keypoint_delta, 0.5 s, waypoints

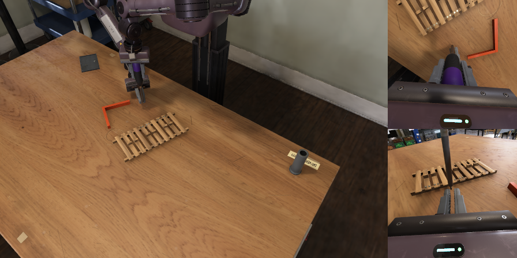R -231 903 980, 29 27 -92, -95 0 -30, 7. L -224 743 959, 1 100 0, -100 1 -3, 31. Base. Camera 964, 1 75 66, 100 -1 0

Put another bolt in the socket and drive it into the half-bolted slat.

R469491564491515502504521509 L492491473530499501468499498 B500500500
